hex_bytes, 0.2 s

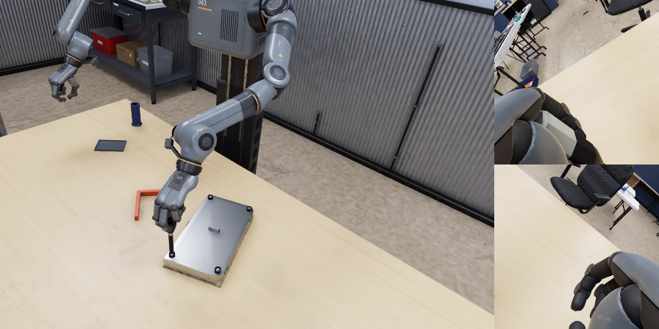R -645 665 1295, 0 100 -1, -66 -1 -75, 3, tips 17 33 107, 25 60 109, 6 44 75, -13 40 67. L -137 666 680, 1 100 1, 44 -1 90, 24, tips 17 -28 123, 26 -71 124, 6 -68 124, -14 -42 56. Base. Camera 848, 5 57 82, 100 -9 0

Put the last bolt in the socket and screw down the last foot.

800800800800800800F8E800800800800800800800800800800800800808808824800800800E69800800800800800800800800800800800800800800800
